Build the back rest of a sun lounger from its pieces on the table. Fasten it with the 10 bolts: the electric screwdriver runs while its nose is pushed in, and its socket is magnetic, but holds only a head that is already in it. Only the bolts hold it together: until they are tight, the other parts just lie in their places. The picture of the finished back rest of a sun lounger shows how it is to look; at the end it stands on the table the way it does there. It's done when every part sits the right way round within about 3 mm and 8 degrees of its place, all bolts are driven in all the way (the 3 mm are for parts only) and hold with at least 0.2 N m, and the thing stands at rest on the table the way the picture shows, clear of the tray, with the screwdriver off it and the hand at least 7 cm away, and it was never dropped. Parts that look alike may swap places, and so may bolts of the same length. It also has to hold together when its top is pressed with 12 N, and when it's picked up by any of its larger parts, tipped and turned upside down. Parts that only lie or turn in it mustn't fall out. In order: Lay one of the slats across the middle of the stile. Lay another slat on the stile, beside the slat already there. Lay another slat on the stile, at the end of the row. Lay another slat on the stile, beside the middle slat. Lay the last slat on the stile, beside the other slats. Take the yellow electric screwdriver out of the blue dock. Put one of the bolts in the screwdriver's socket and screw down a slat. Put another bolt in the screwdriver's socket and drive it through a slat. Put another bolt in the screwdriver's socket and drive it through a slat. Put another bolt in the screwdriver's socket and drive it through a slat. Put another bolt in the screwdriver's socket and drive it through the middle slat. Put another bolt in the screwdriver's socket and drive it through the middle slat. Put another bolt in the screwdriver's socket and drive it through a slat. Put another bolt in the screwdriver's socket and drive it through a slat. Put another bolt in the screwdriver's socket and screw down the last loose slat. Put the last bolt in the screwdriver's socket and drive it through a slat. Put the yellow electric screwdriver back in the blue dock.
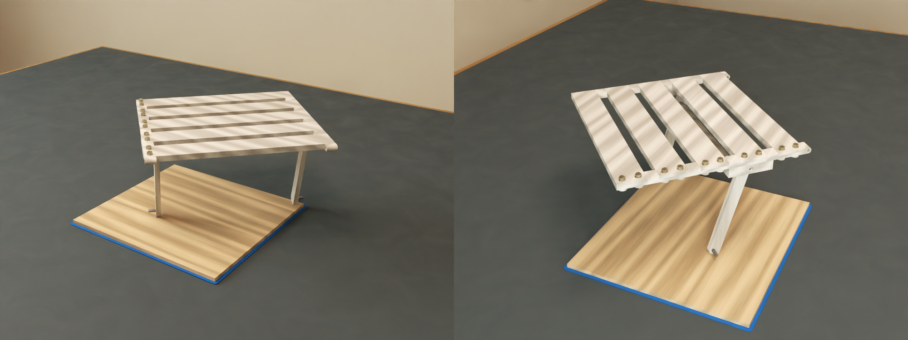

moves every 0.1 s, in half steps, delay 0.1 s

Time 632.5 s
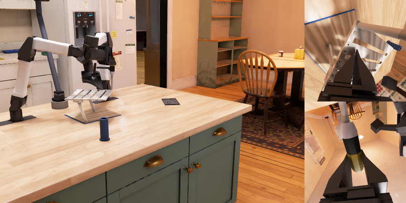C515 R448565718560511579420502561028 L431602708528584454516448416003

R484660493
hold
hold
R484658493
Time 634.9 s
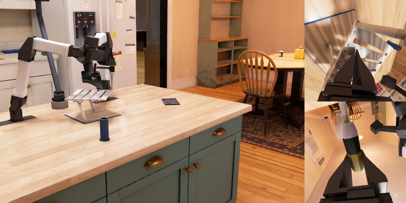C515 R448566718560511579420502560028 L431602708528584454516448416003

hold
hold
hold
R486656493
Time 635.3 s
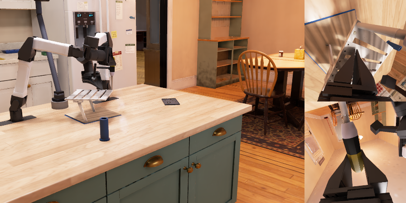C515 R448566718560511579420502560028 L431602708528584454516448416003

hold
hold
R488644492496506554500
R492624494498504546500
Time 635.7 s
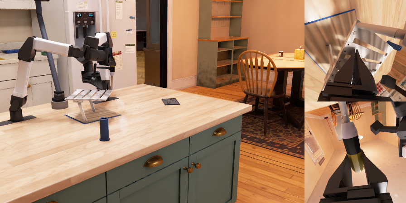C515 R448566718560511579420502560028 L431602708528584454516448416003

R499596494498504535500
R504564499499504523500
R509534496499504513500
R509508496500504502500
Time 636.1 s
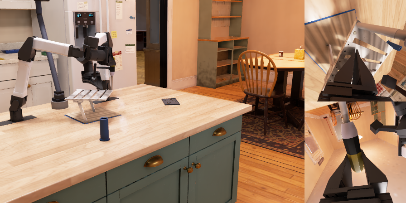C515 R448565718559510580420503559028 L431602708528584454516448416003

R507496496499504496500
R508496498
hold
hold
hold
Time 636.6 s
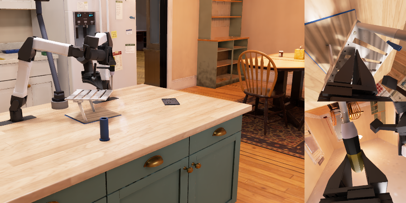C515 R448564718559510580420503559028 L431602708528584454516448416003

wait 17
R505490497499502494500 L497526515
R500466498498502484500 L498530517515500503500
R494442499500502473500 L496536519517500504500
R489420498500502463500 L495542524520500506500
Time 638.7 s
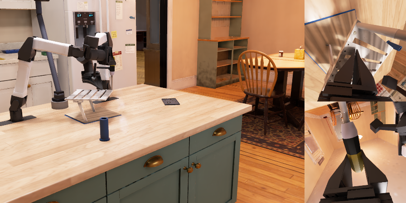C515 R448564717559509580420503559028 L431602708528584454516449416003

R484400500498502455500 L494546528522500505500
R484382500500502453500 L493550532524500507500
R484370500500500453500 L493554534526500506500
R485378499499500459500
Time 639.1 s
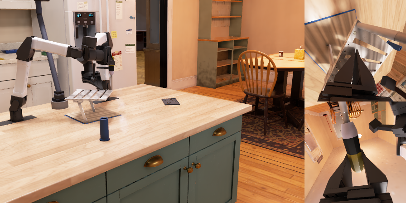C515 R447563717560507580420507560028 L431602708528584454516449416002

R490402500500500473500 L493554534
R494426499498502484500
R494442501500502490500
R498448498
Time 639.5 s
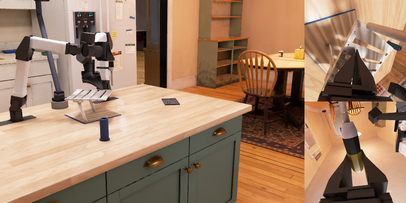C515 R446558717561506579421509560028 L431602708528584454516449416002

hold
hold
hold
hold
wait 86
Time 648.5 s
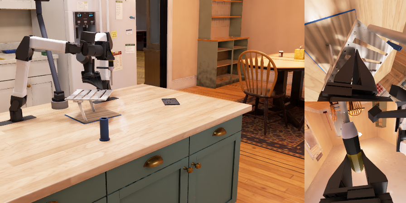C515 R446557717561506579421508561028 L431602708528584454516449416002

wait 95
L493552534524500507500
L494546530522500505500
L497532521517500504500
L496512509509500504500
L502492508503498503500
L510476516497492503500
L522464536489480505500
